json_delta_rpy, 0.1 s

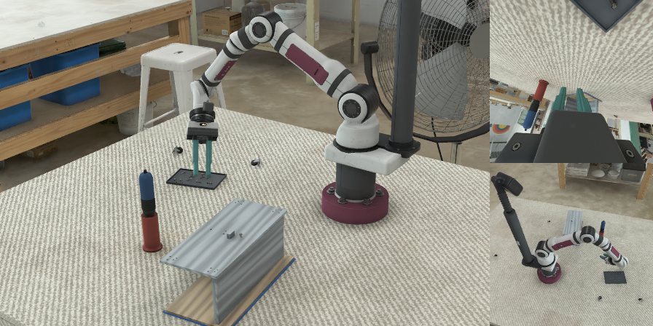R 196 -346 92, 58 44 -69, -70 70 -13, 20. Camera 1475 824 887, -71 -57 -41, -61 79 -3

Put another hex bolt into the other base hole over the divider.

{"arm": {"position": {"x": -17.0, "y": -11.7, "z": -6.2}, "rotation": {"roll": 2.1, "pitch": -1.5, "yaw": -4.6}}}
